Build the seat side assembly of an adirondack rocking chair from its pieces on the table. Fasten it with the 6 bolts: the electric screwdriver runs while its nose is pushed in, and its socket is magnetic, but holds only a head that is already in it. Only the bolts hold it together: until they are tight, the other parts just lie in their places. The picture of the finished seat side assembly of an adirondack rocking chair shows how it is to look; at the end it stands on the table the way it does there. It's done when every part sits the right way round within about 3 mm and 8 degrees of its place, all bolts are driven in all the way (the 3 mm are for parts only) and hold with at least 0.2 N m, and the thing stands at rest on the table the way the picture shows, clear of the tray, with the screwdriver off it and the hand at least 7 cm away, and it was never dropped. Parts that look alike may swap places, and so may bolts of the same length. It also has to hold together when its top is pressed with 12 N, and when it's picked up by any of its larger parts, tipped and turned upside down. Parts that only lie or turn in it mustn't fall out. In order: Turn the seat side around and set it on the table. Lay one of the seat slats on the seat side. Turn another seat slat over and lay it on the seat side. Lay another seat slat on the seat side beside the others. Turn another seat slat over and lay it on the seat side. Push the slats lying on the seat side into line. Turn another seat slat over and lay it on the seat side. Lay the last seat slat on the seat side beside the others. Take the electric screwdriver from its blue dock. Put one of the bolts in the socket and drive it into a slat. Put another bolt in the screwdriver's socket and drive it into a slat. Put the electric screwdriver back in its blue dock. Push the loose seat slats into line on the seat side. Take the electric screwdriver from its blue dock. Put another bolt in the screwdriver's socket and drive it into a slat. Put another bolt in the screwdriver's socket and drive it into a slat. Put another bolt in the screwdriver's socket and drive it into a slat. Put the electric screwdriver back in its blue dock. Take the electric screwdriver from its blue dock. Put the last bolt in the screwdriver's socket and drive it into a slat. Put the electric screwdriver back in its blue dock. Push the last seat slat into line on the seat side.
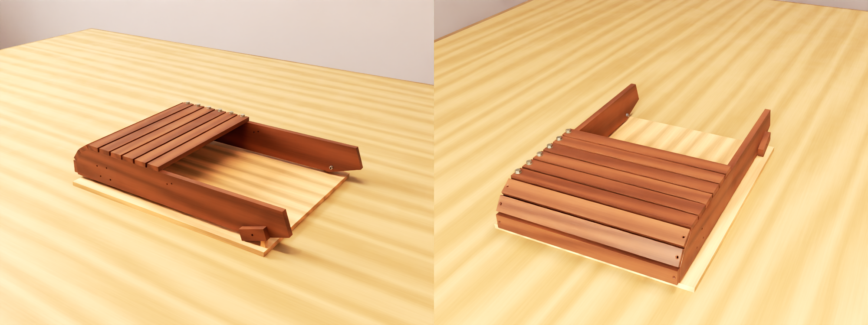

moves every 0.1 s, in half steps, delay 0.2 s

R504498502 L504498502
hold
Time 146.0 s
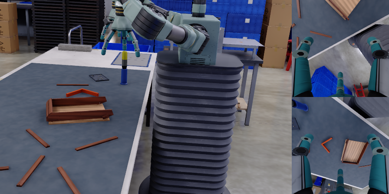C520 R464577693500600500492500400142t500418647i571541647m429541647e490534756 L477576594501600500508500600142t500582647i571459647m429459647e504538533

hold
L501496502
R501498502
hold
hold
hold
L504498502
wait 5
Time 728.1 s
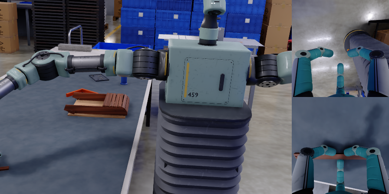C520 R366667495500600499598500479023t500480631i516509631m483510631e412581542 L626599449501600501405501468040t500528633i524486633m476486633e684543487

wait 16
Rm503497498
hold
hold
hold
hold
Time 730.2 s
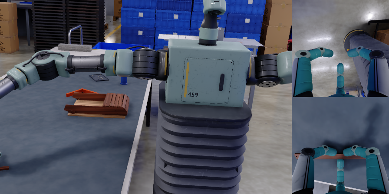C520 R366667495500600499598500479021t500481632i516508631m483510632e412581543 L626599449501600501405501468040t500528633i524486633m476486633e684543487

Rt500502499i497500499m504498498
hold
hold
hold
hold
hold
Ri497500499
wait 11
R503494500i496500499
R504484499
R507470497
R515448490502496499500
R524428485503492500500i498500499
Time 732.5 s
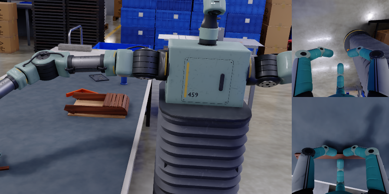C520 R366666495500600499598500479020t500482631i515507631m483510632e412581543 L626599449501600501405501468040t500528633i524486633m476486633e684543487

R540414473504476499500
R554416462506460501500
R573432444510438500500
R589450428513418497500
R601466418516404495500
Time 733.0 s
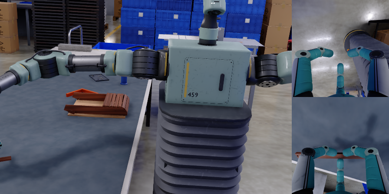C520 R372652490500600501600500493020t500482631i515507631m483510632e412580546 L626599449501600501405501468040t500528633i524486633m476486633e684543487

R608476415518396491500
R613478414518392488500
R613478414517390486500
R614478412517390483500
R616478411518392481500
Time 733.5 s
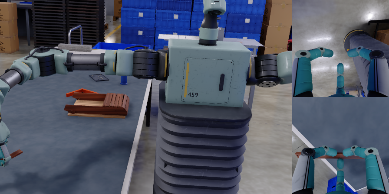C520 R392647474499599513583494555020t500482631i514507631m483510632e411576532 L626599449501600501405501468040t500528633i524486633m476486633e684543487

R617476413518392478500e521468377
R616476414518394475500
R614476415517394471500
R614480415517394471500
R614480415518394468500
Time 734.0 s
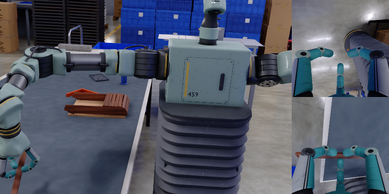C520 R414642457499597525523476595020t500482631i514507631m483510632e415570510 L626599449501600501405501468040t500528633i524486633m476486633e684543487

R616478414516394466500e569472367
R616476414518396462500
R613476414517400461500
R602478420515410462500
R588484431512422464500
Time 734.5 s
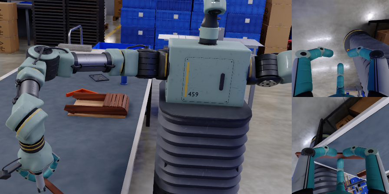C520 R437639441498593536450468580020t500482631i514507631m483510632e429565484 L626600449501600501405501468040t500528633i524486633m476486633e684544488

R566490451510440471500
R545492466506456479500
R525494483
R512496493501488494500
hold
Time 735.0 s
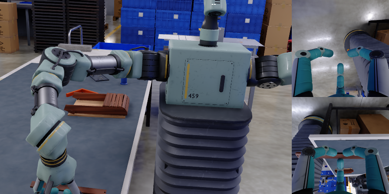C520 R452637429499590544414477545020t500482631i514507631m483510632e441563470 L626599449500600501405501468040t500528633i524486633m476486633e684544488

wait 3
R500498503
hold
hold
B500500499
B500501493
B499502483
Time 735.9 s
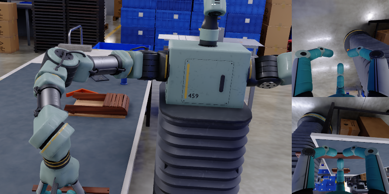C520 R453637428499590544412478543020t500482631i514507631m483510632e442563470 L626599449500600501405501468040t500528633i524486633m476486633e684544488

B498504470
B497506459
R500496503500500500500 B497508448
B497509438
B497510429
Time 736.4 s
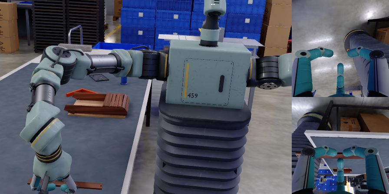C520 R444637439503590544416478550020t500482631i514507631m483510632e436563484 L619599444500600501403501477040t500528633i524486633m476486633e680544475

B496511423
B496512418
B496512415
B496512414
B495512415
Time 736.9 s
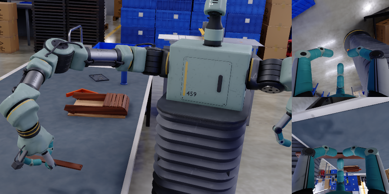C520 R426637472514590542432478570020t500482631i514507631m483510632e430563519 L597599433501600500400501502040t500528633i524486633m476486633e662544446

B495512418
R503498503 B496511422
Ri497500499m505497498 B497510429
B497509437
B497508446
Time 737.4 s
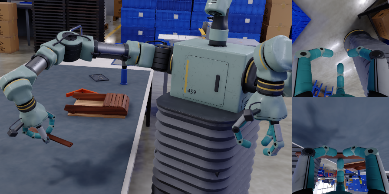C520 R418636513525590536454478586020t500482631i514507631m483510632e434563556 L570599428501600500405501530040t500528633i524486633m476486633e637544423

B497506456
B498505468
B499503481
B500501491
B501499491
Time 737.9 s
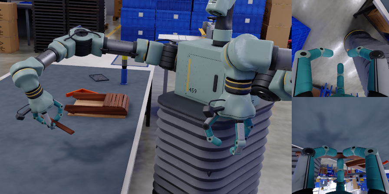C520 R418637537530590532469478592019t500482631i514507631m483509633e440563574 L555599429501600500411501545040t500528633i524486633m476486633e622544413

B502499482
B504498469
B505498456
B506497445
B507496435
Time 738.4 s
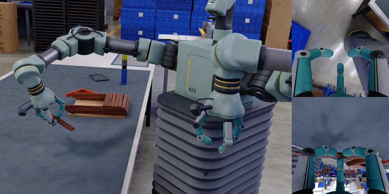C520 R417636547532590530475478594019t500482631i514507631m483509633e441563584 L546599429501600500414500551040t500528633i524486633m476486633e610544410

B509495428
B509495422
B509496417
B509495415
B510495415
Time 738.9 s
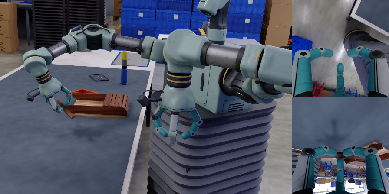C520 R417637583538590521498478597019t500482631i514507631m484509633e451563615 L515600439501600500428501570040t500528633i524486633m476486633e571544404

B509495417
B509496420
B508496426
B508496434
B506496444
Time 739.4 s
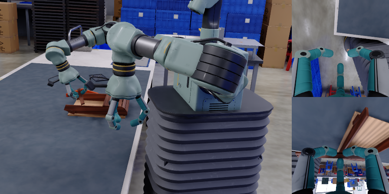C520 R430637625543590509526478594019t500482631i514507631m484509633e471563646 L482599459501600500451501587040t500528633i524486633m476486633e527544409

B505497454
B504498466
B503499478
hold
hold
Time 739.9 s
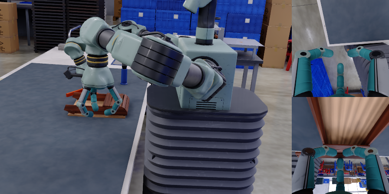C520 R442637648544590502541478589019t500482631i514507631m484509633e484563660 L467599475501600499466501594040t500528633i524486633m476486633e505544417

hold
hold
hold
hold
hold
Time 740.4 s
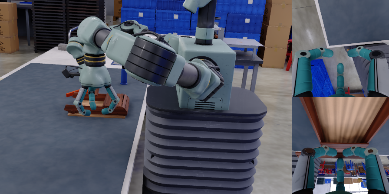C520 R443637649544590502542478588019t500482631i514507631m484509633e484563660 L466599475501600500467501594040t500528633i524486633m476486633e505544417

hold
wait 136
R504502502
R506508508
R511520517498502501500
R515532529497504503500
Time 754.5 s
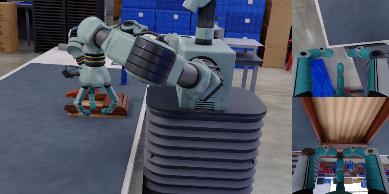C520 R443637649544590502542478588019t500482631i514507631m484509633e484564660 L466599475501600500467501594040t500528633i524486633m476486633e505544417

R519546536495506504500
R520556540497506505500
R518558535497506505500
R516556526
R511546514
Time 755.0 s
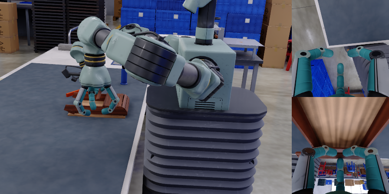C520 R446646655542591499545481587019t500482631i514507631m484509633e488569664 L466599476501600500467501594040t500528633i524486633m476486633e505544417

R507534505
R503522500
R502512499
hold
Rt500501500
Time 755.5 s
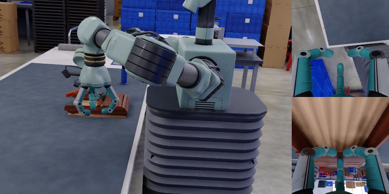C520 R447653657541591498546482587019t500482631i514507631m483509633e488574665 L466599475501600500467501594040t500528633i524486633m476486633e505544417

hold
hold
hold
hold
hold
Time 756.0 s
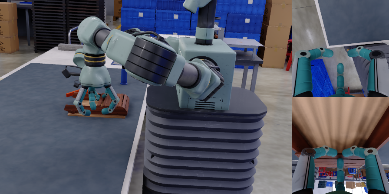C520 R447654657541591498546482587018t500483631i513506630m483510633e488574665 L466599475501600500467501594040t500528633i524486633m476486633e505544417

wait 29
Ri499501500
Rt500499501i501502501m503499498
Rt500497501i504503502m500500499
Rt500496501i505504502m498501499
Rt500496501i505504502
hold
Rt500496500i504503500m496502500
Rt500496500i503502500
hold
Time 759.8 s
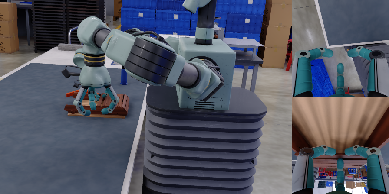C520 R447654657541591498546482587027t500478632i519511633m481511632e488574665 L466599476501600500467501594040t500528633i524486633m476486633e505544417

hold
Rt500497500i503502500m497502500
hold
hold
hold
Rt500495502i505503502m495503502
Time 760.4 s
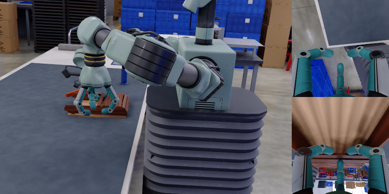C520 R447654657541591498546482587039t500473632i524514632m476514632e488574665 L466599476501600500467501594040t500528633i524486633m476486633e505544417

R502496499t500492507i512507512m488507512
R502494499t500478514i515508512m485509512
R499490498t500477512i519511510m481511510
R500486500t500481507i516509505m482510505
R502482499m488507502
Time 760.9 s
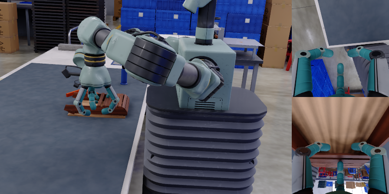C520 R447653657541591498546482587075t500453645i539522644m461522644e488574665 L466599476501600500467501594040t500528633i524486633m476486633e505544417

R502480499m494503501
R505478496t500497499m499501500
R507478492
R511482486502500499500t500498500
R512488480503498500500
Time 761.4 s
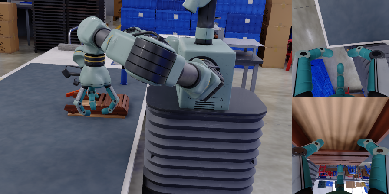C520 R447650657541591498546482587099t500443646i550529647m449529647e489572665 L466599476501600500467501594040t500528633i524486633m476486633e505544417

R512494480504498499500
R511498481
hold
hold
hold
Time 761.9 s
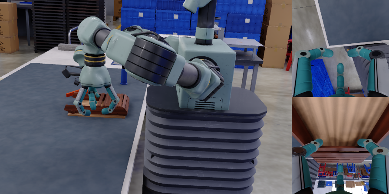C520 R448649653541591500545480587100t500442647i550529647m450529647e489570666 L466599475501600500467501594040t500528633i524486633m476486633e505544417

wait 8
R503496500
R506496501
R510496500
R513496500
R516496500
R516494500
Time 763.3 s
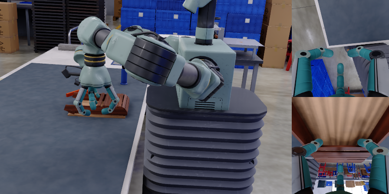C520 R449649653541591500545480587100t500442647i550529647m450529647e490570667 L466599475501600500467501594040t500528633i524486633m476486633e505544417

R514494499
hold
R507496499
hold
hold
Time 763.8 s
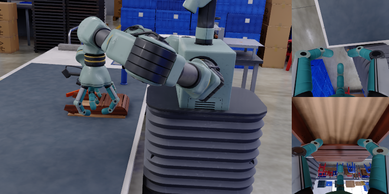C520 R451649653541591500545480587100t500442647i550529647m450529647e492570668 L466599476501600500467501594040t500528633i524486633m476486633e505544417

R500496500
R498492501
R494484499
R494474499
R494464499
R499458498501500502500t500506500i497498500m504497500
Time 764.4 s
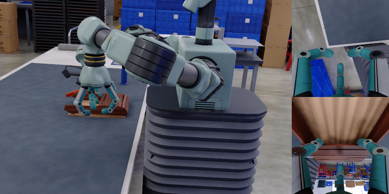C520 R451648653541591500545480587100t500442647i550529647m450529647e492569668 L466599476501600500467501594040t500528633i524486633m476486633e505544417

R503458500501500504500
R507462499502500509500t500512500i490495500m510494500
R513470500501500517500i491495500m509495500
R516476500499500524500i490494498m511494497
R520482502500502528500t500509494i491494493m509495493
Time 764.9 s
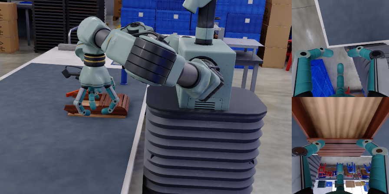C520 R450640653539592500546480587085t500451647i544526647m456525647e494565670 L466599475501600500467501594040t500528633i524486633m476486633e505544417

R520484502500502531500i490494489m510494489
R520486502501502533500t500510490i491495488m505497493
R520486502501500536500t500512490i491495491m508496492
R520486502501500536500t500511495i496498500m505497499
R518488501500500531500t500511497i488493497m515491494
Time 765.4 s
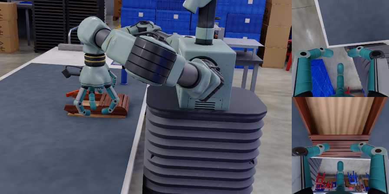C520 R453638654520598500549490586054t500464638i529517635m469517637e508565679 L466599476501600500467501594040t500528633i524486633m476486633e505544417

R516488500499502527500t500515493i479488488m522487486
R512490498499502518500t500516489i476486479m525486479
Rt500495500i506504501m493504502
R504496499499500506500i515509508
hold
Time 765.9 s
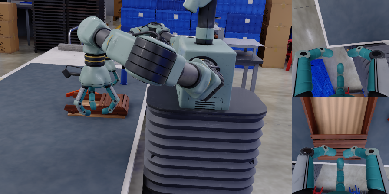C520 R456636654501600500551500586004t500486627i508503622m493503621e518567684 L466599476501600500467501594040t500528633i524486633m476486633e505544417

hold
Rt500498500
Rm499501500
hold
hold
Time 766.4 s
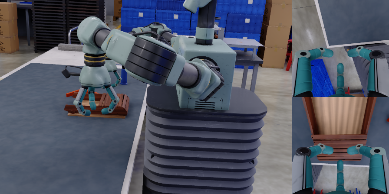C520 R456636654499600499551501586040t500472633i524514632m476514633e519567685 L466599476501600500467501594040t500528633i524486633m476486633e505544417

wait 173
Lt500501501i501499501m499499501
Lt500510508i509495508m491494508
Lt500528515i525485515m474485515
Lt500542513i539477513m461477513
Lt500540506i537479506m463479506
Lt500527499i525486499m475486499
Lt500514498
hold
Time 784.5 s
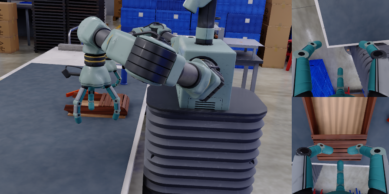C520 R456636654499600499551501586040t500472633i524514632m476514633e519567685 L466599476501600500467501594131t500573649i564463648m436463648e505544417

hold
hold
hold
hold
hold
